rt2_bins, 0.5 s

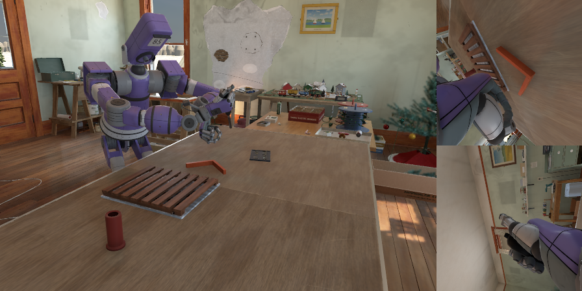R 611 200 1101, -25 70 67, 93 37 -3, 0, tips 69 94 79, 21 35 77, 5 31 66, -11 31 66. L 568 182 874, 88 37 -30, -21 87 45, 0, tips 18 -41 106, 19 -53 108, 6 -45 63, -10 -43 55. Base. Camera 1610 -568 1237, -78 56 -29, 57 82 2

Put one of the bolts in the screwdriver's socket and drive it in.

0 128 128 128 128 128 128 255 128 128 128 128 128 128 128 128 128 128 128 128 135 149 135 127 127 128 255 128 128 128 128 128 128 128 128 128 128 128 128 128 128 128
